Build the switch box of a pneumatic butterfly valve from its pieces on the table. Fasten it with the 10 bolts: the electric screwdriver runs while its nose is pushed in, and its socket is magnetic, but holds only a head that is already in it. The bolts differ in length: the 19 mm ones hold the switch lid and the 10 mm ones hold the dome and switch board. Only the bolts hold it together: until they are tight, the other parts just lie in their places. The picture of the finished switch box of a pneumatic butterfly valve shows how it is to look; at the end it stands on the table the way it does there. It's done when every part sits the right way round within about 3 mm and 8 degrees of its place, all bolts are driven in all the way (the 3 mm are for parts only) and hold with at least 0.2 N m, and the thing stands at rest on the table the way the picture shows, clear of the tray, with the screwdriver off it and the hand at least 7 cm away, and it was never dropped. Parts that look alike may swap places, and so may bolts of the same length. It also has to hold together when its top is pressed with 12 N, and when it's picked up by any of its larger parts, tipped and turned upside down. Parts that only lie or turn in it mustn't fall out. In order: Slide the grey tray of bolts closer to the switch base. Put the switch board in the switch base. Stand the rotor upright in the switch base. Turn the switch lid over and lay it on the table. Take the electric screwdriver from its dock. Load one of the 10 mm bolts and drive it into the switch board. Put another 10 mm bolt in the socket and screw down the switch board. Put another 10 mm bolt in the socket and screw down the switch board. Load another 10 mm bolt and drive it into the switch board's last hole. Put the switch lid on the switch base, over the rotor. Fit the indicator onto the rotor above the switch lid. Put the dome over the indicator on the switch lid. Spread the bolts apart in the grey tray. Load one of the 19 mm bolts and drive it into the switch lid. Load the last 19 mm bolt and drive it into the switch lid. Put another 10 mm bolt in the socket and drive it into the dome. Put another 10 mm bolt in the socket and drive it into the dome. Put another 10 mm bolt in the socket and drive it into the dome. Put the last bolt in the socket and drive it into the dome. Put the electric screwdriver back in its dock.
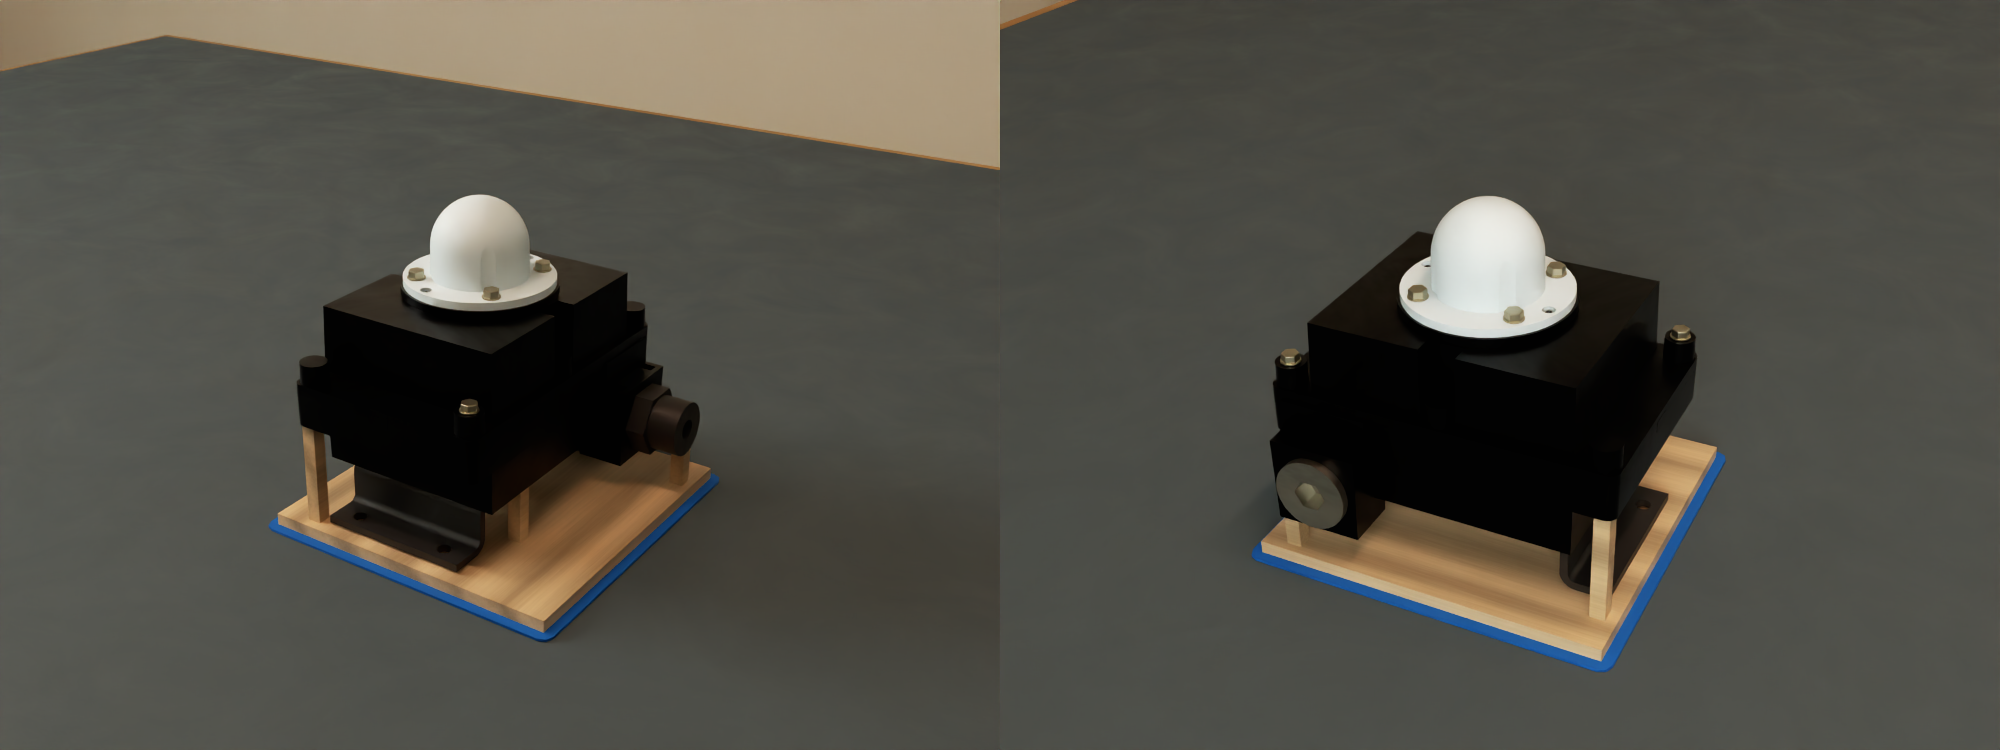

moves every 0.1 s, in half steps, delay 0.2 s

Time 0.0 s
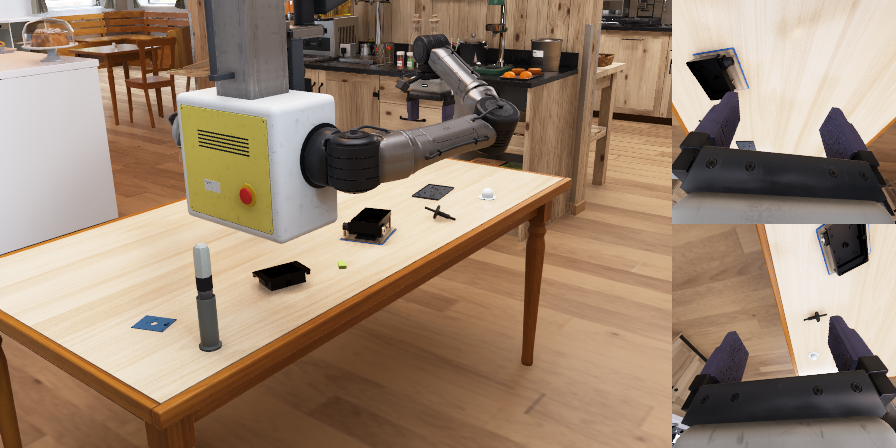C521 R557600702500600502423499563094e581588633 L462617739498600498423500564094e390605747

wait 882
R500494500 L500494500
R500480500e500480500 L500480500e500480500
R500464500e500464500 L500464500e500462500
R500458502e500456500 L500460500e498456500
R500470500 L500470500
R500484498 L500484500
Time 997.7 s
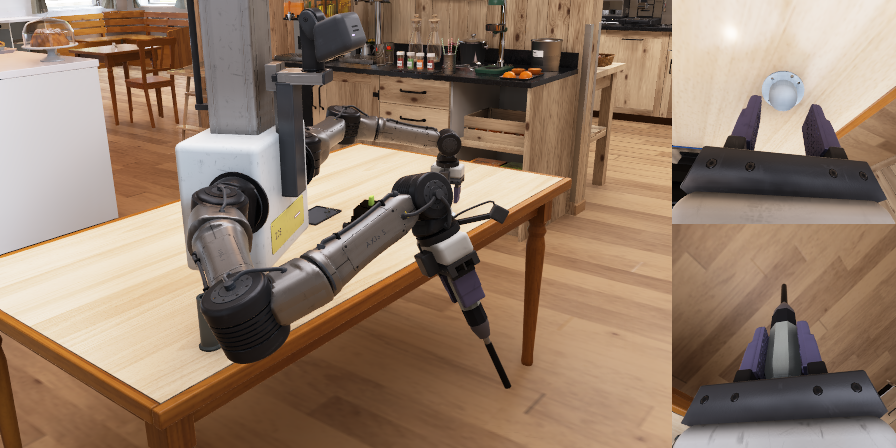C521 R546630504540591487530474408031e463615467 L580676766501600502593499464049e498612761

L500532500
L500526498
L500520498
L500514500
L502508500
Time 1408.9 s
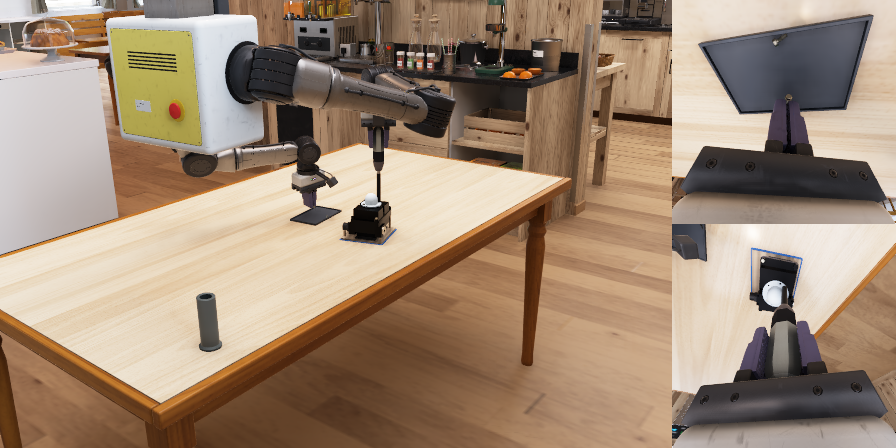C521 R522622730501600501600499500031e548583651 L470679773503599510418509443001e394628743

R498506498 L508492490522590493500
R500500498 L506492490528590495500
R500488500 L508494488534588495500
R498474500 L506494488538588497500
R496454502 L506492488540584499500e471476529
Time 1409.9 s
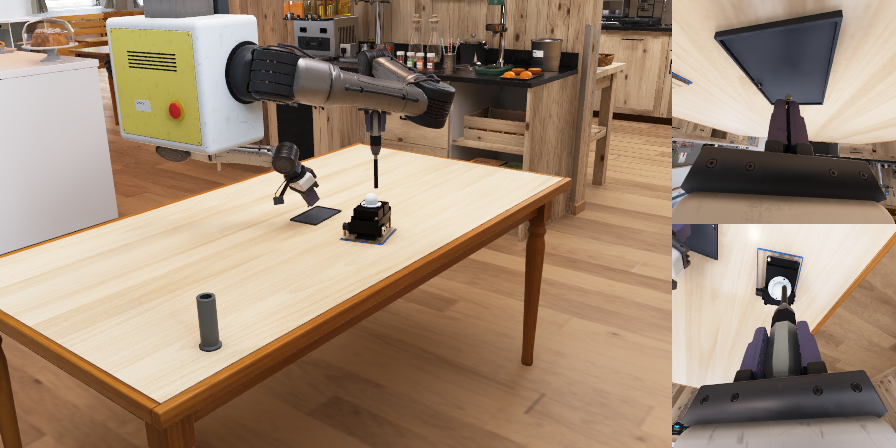C521 R518610732501600501600499500031e549578654 L475674771541586531446496584001e376620756

R412496557 L506488490560570508500
R412502555 L504490488562568510500e495476522
R410504553 L506492488566566512500
R412506553 L506490490568562514500
R416506553 L506490488572558514500
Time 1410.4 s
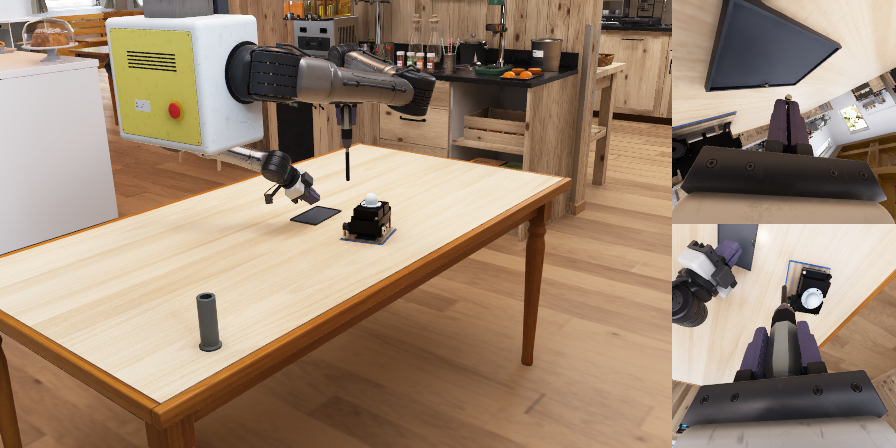C521 R495608746501600500600499500031e537575675 L478670767560568541512441580001e373612763

R424508548 L506490488574556514500
R445506534 L506490488576552516500e514482510
R467504521 L506488488578548516500
R488502510 L508488488582544517500
R498502504 L506490486581540519500
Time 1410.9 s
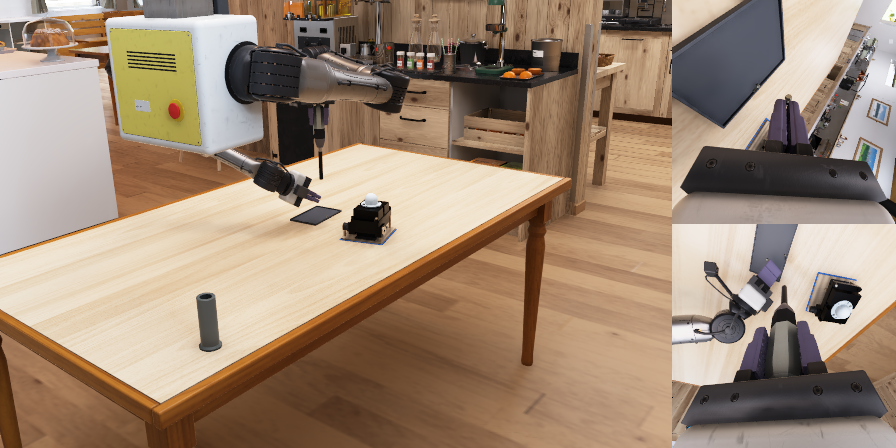C521 R479610756501600501600499500031e526575687 L480667763573550547546414521001e374609765

R500502502 L506488486583536519500e528486507
R500502502 L504488488585532519500
L504488490587528519500
R500502500 L504488488587524521500
L504490488585520521500e536492501
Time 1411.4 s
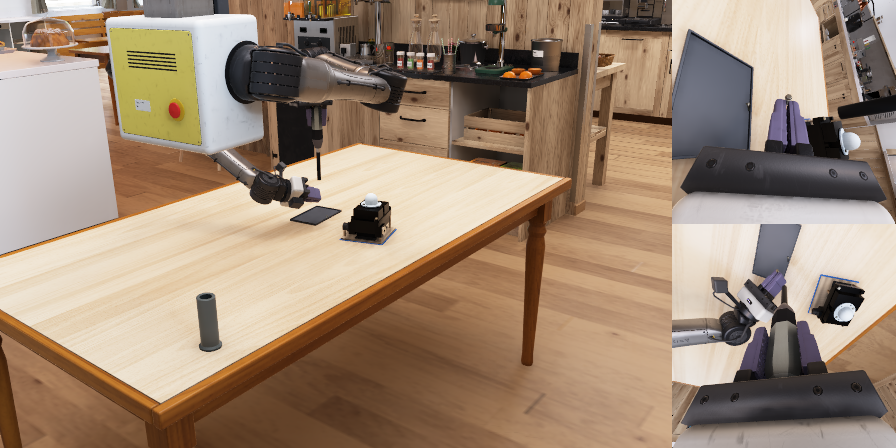C521 R479611757501600501600499500031e524576688 L481665758583526549553436444001e380606767

L504490488579516519500
L504492492560512512500
L502496494538506507500
L500498500518502505500
hold
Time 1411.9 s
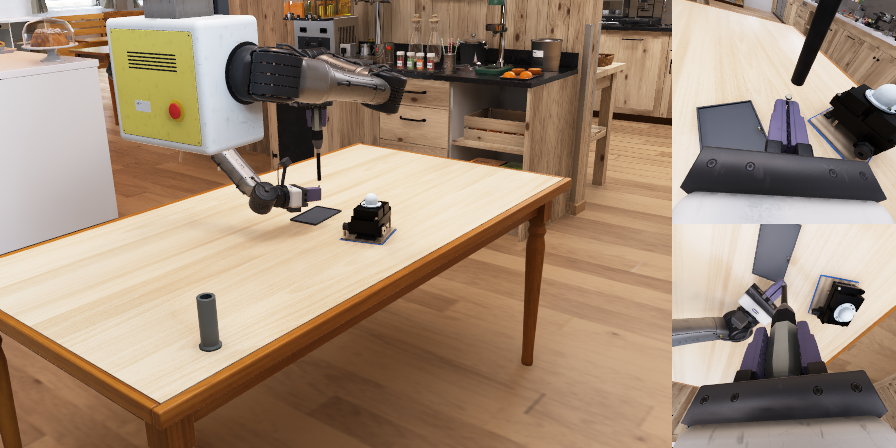C521 R479612757501600501600499500031e524576688 L482663755588506547547492412001e388604767

hold
hold
hold
hold
L500500500
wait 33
L500496500
L502490500500502498500
L502486502
